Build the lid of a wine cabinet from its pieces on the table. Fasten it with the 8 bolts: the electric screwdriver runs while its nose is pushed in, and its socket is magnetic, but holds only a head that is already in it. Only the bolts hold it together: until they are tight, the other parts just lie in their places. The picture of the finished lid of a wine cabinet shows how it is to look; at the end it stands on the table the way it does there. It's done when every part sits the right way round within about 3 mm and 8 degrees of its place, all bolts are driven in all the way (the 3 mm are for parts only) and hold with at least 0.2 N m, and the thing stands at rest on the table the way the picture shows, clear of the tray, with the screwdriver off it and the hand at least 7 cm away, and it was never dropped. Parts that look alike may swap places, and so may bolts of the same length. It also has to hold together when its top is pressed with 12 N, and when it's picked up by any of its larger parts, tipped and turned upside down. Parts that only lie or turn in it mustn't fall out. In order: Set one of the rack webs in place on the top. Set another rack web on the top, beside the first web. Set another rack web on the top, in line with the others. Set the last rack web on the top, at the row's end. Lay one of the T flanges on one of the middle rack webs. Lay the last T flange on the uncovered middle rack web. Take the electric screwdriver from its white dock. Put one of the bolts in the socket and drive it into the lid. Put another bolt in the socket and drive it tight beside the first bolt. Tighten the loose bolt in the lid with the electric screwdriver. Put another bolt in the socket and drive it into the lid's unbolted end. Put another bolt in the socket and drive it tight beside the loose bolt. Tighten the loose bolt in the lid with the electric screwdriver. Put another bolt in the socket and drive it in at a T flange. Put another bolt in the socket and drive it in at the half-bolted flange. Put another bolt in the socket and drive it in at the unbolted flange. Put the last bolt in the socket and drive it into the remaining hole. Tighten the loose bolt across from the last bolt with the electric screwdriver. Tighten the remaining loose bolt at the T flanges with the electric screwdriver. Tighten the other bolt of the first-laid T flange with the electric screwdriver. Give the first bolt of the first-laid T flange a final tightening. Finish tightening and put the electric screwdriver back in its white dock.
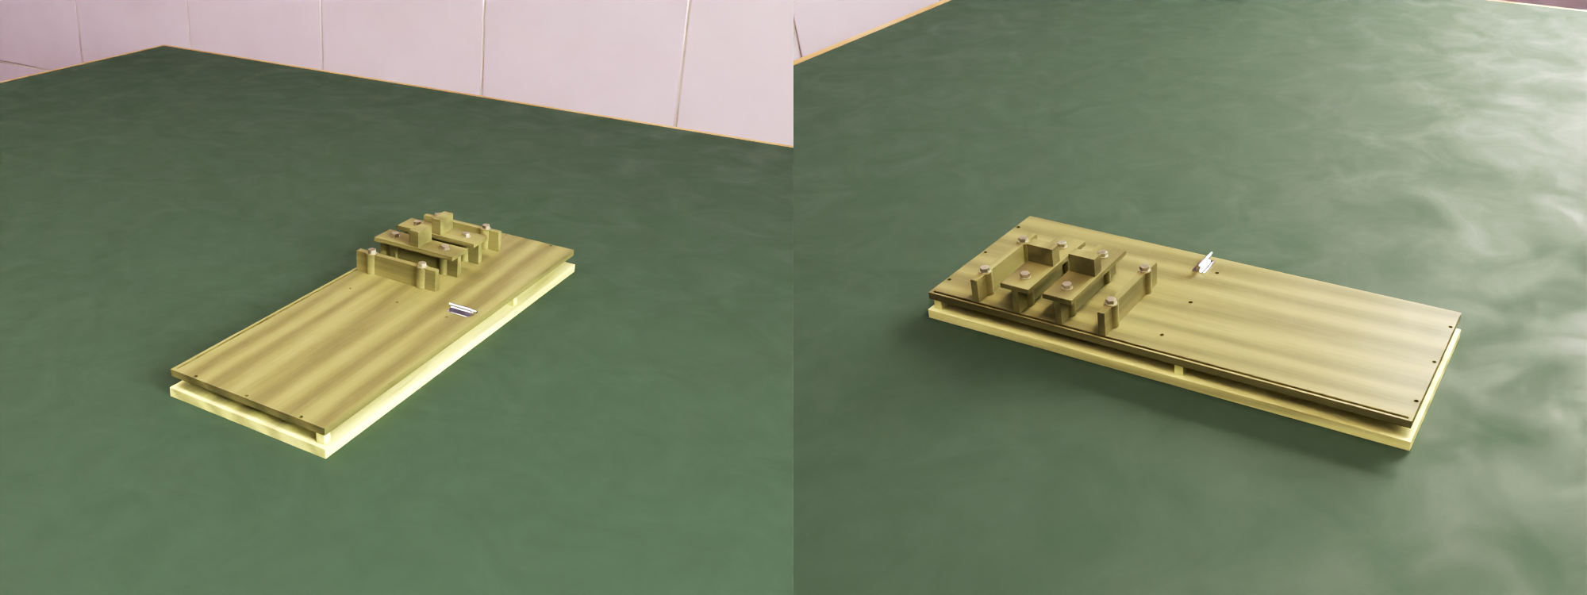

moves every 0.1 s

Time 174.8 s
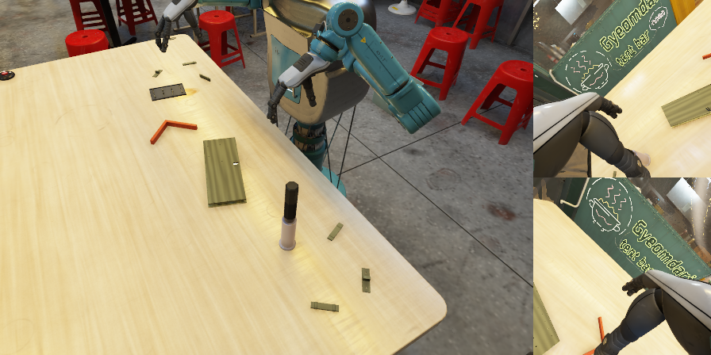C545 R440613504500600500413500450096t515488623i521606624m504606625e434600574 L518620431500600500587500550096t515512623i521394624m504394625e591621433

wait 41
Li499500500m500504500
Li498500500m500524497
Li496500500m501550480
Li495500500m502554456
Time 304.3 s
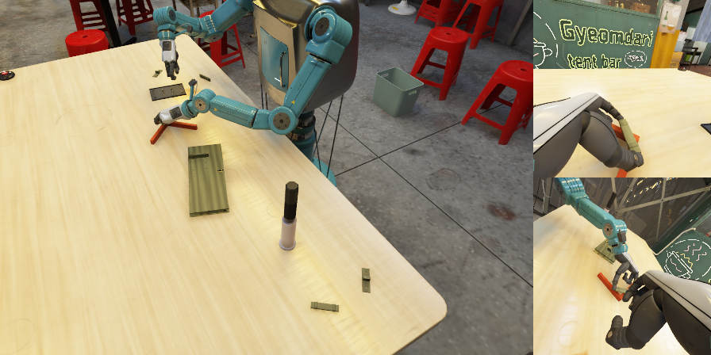C545 R413676567507600497500497400018t517524607i517570608m506544574e439660647 L407698529463572559584500554043t516493625i515414626m506455563e516672493

L505478495487503494500
L508479492483504493500
L511482488482504493500
L513486486481504493500
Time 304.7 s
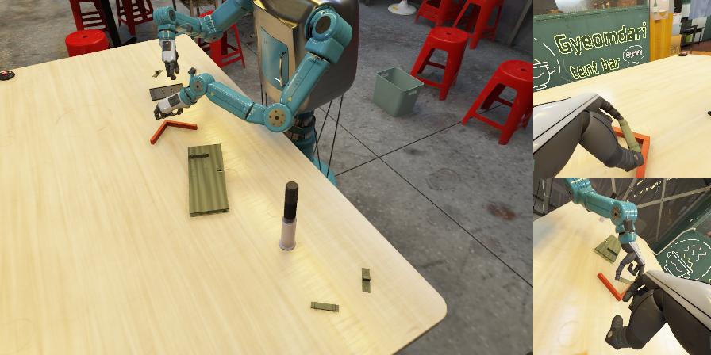C545 R413676567507600497500497400018t517524607i517570608m506544574e439660647 L412690524473587541587504549043t516493625i515414626m506455563e512667488

L514489485482504493500
L515491484482504492500
L516493483482504492500
L516493482482504493500
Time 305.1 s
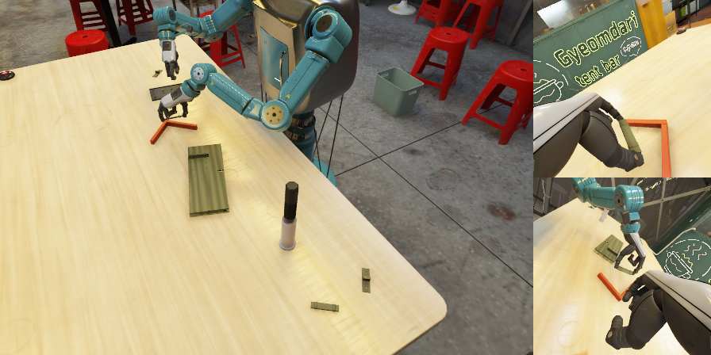C545 R413676567507600497500497400018t517524607i517570608m506544574e439660647 L418687516484597518590507542043t516493625i515414626m506455563e510662483

L516494482482504493500
L516496482482503492500e496487488
L516497481482503492500
L517499481482504493500
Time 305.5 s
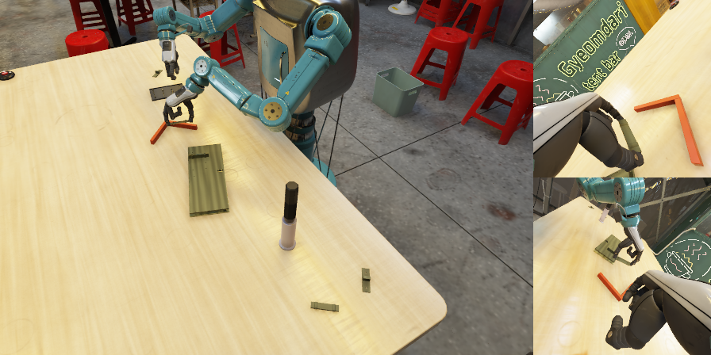C545 R413676567507600497500497400018t517524607i517570608m506544574e439660647 L426686507495600492593508536043t516493625i515414626m506455563e509657478

L518501482482504493500
L518502482482503492500
L517502483482503492500
L517503483482504493500
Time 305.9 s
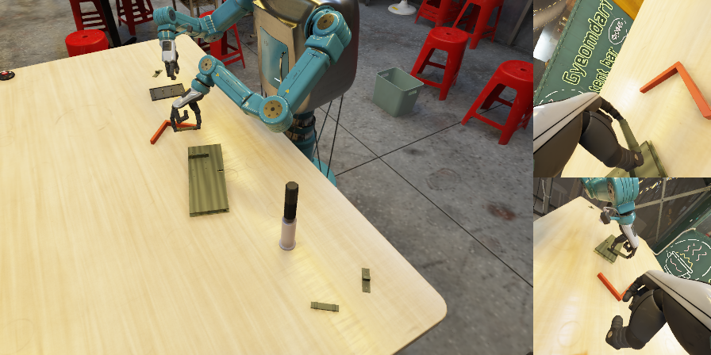C545 R413676567507600497500497400018t517524607i517570608m506544574e439660647 L433686499504594467595507529043t516493625i515414626m506455563e509654474

L517505483482504493500
L516508485482503493500
L515510486482503493500t500491500e499495496
L513513488482504493500
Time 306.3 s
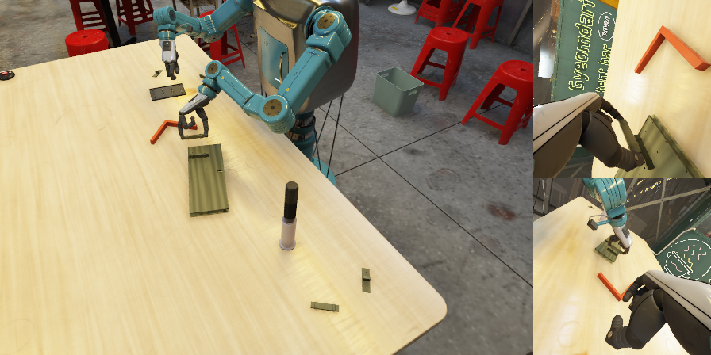C545 R413676567507600497500497400018t517524607i517570608m506544574e439661647 L440689492510582444597504523043t516493625i515414626m506455563e510653472

L510516490482504493500
L506518494486502494500
L502517497491501496500
L500512499496501498500
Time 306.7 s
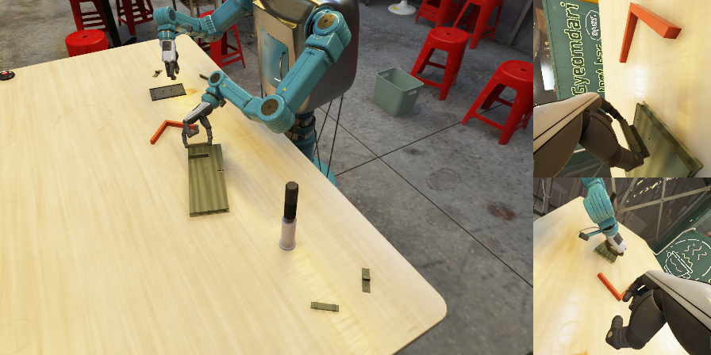C545 R413676567507600497500497400018t517524607i517570608m506544574e439661647 L443696489514570430598500519043t516493625i515414626m506455563e509654474

L500505500
hold
hold
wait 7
Lt499491500
